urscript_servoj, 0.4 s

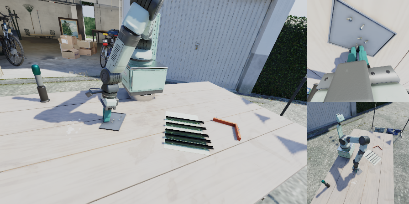R joints 16 60 -30 130 122 22 110, 247 -295 19, 2 -15 -99, 99 11 0, 12. Camera 861 -373 451, -77 43 -47, 43 90 11
servoj([0.2829, 1.0472, -0.5176, 2.2614, 2.1292, 0.3807, 1.9205])
rq_move(224)

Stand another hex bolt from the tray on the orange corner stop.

rq_move(244)
